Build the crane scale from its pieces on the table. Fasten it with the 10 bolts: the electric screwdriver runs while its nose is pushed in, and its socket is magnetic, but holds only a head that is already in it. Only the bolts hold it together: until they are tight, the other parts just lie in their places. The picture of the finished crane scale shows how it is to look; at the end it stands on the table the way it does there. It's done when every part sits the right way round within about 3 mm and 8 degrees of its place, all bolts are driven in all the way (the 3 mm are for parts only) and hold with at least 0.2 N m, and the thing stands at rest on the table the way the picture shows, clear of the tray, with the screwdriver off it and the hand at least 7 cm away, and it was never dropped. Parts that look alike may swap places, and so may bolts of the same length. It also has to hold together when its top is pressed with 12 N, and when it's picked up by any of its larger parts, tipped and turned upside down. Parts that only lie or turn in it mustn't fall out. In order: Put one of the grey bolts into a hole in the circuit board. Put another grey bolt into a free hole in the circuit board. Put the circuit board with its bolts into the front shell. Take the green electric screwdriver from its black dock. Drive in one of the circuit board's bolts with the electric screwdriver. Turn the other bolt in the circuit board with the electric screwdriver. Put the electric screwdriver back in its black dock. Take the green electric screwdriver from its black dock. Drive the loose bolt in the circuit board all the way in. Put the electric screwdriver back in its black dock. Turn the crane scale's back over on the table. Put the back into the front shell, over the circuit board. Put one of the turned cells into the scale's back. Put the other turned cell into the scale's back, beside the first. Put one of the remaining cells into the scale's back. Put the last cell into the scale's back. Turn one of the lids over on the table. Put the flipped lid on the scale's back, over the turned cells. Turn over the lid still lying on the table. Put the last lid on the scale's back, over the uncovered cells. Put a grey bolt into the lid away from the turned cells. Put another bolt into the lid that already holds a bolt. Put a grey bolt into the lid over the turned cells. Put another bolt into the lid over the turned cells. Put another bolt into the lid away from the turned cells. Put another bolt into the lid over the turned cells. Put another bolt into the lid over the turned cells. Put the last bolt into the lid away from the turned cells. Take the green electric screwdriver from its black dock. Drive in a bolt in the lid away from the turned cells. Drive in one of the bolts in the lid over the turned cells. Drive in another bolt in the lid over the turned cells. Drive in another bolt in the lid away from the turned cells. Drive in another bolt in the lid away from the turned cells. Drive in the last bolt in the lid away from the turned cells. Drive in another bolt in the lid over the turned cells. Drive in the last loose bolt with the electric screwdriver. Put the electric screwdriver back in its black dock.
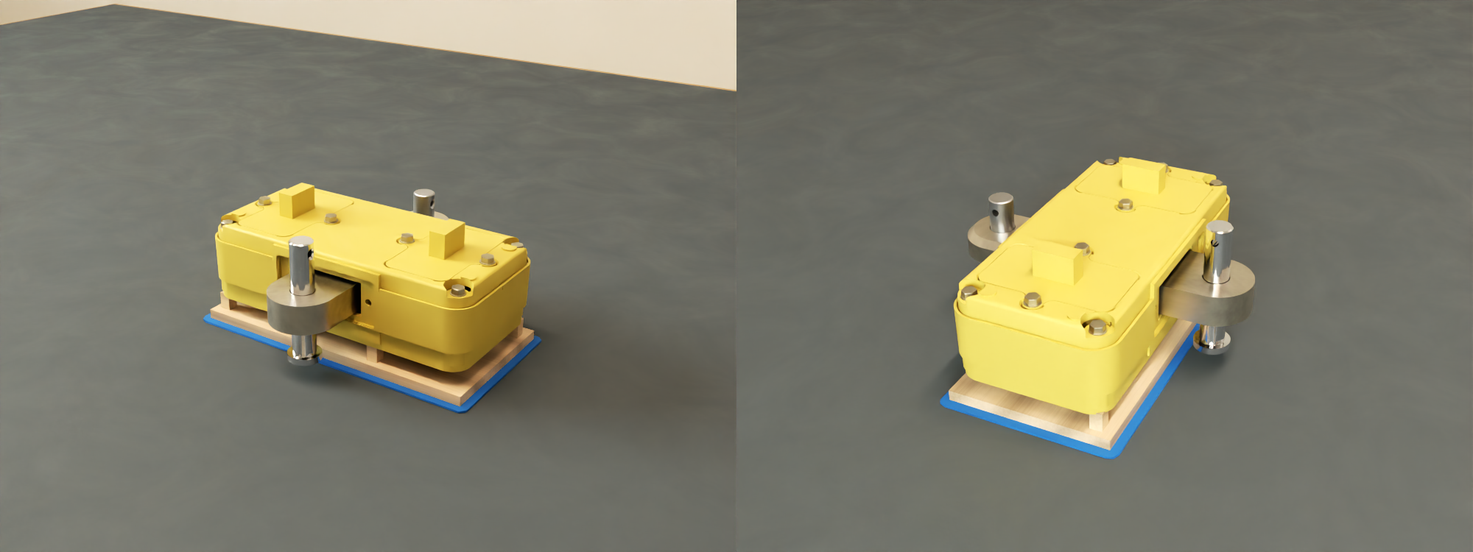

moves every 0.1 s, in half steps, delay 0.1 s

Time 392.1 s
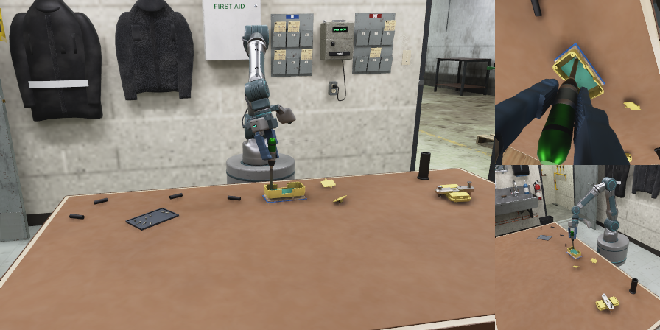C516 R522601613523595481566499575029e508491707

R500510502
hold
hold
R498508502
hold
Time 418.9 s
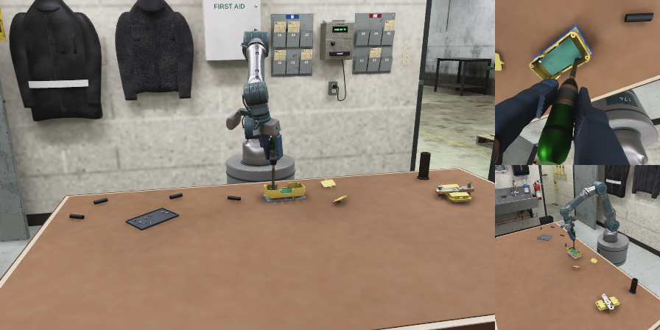C516 R518601615520595525421500562029e507498685

hold
hold
hold
hold
hold
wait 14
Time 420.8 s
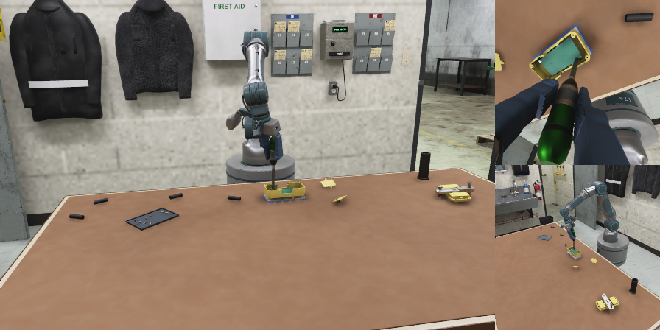C516 R518601615520595525421500562029e507498685

hold
hold
hold
hold
hold
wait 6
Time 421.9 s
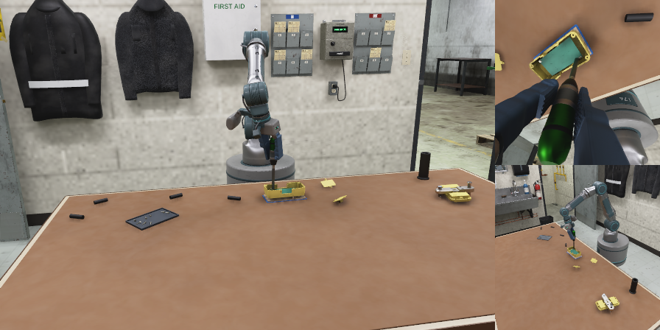C516 R518601615520595525421500562029e507498685

R500494504
R502492504
R502486504
R502480502
R502478502
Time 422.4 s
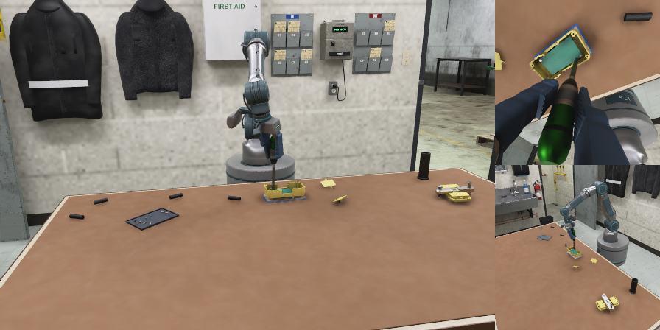C516 R518599615519595525421499562029e508497686

R504478502
R508482504498500506500
R516488507497500516500
R524496507495500524500
R530502506492500530500
